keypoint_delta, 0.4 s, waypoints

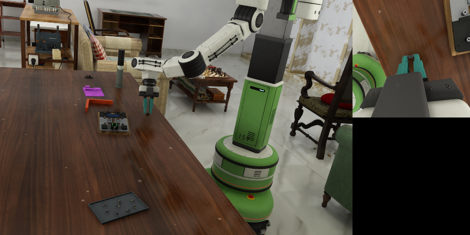R -62 601 1593, 6 92 -39, -99 0 -16, 16. Base. Camera 629, 5 36 93, 99 -13 0

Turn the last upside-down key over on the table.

R495520525492476456523476461 B500500500
